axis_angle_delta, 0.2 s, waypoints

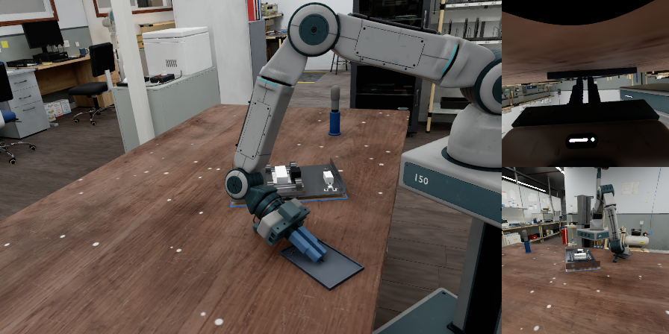R 446 -96 17, -22 86 -47, -97 -25 0, 8. Base. Camera 864 394 497, -45 -80 -40, -85 52 -7

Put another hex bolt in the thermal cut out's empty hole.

position: 0.0 0.0 -0.1; rotation: -1.00 -0.02 -0.03 0.2; gripper: 0.5
base: 0.0 0.0 0.0
